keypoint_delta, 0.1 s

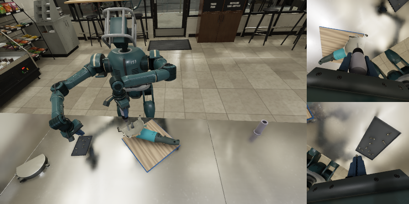R -506 758 571, 13 93 34, -72 32 -62, 2. L -204 609 595, 0 100 -1, -57 0 82, 38. Base. Camera 1618, -4 67 74, 100 6 0

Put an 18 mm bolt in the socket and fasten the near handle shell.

R515493520545486498550495486 L500505500522500470479500532 B500500500
